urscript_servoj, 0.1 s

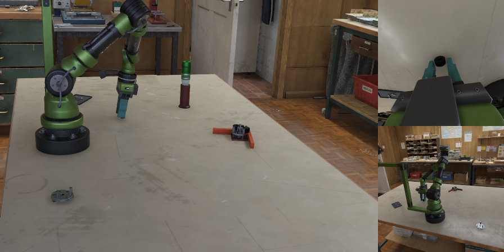R joints 10 45 64 123 -60 59 67, 221 233 24, -16 0 -99, -2 -100 0, 32. Camera -49 -1558 633, 27 90 -34, 96 -27 5
servoj([0.1680, 0.7794, 1.1095, 2.1400, -1.0454, 1.0232, 1.1667])
rq_move(168)

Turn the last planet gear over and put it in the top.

servoj([0.1963, 0.9163, 1.1087, 2.0016, -0.9608, 1.2083, 0.9244])
